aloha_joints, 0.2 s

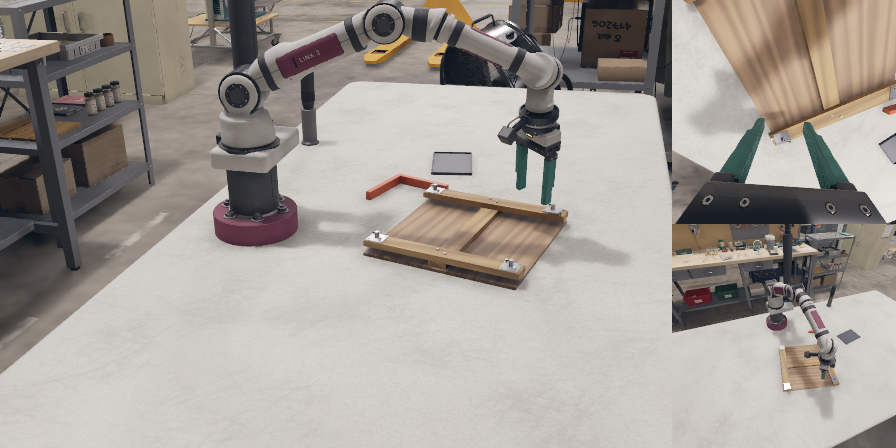R joints -5 59 55 -10 78 -71, 537 97 855, -1 20 -98, -76 64 14, 56. Camera 624 -1317 1419, -30 86 -41, 95 31 -4
[-0.091, 1.032, 0.953, -0.173, 1.367, -1.244, 0.70]

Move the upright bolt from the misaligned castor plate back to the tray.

[-0.084, 1.119, 0.821, -0.105, 1.381, -1.517, 0.70]
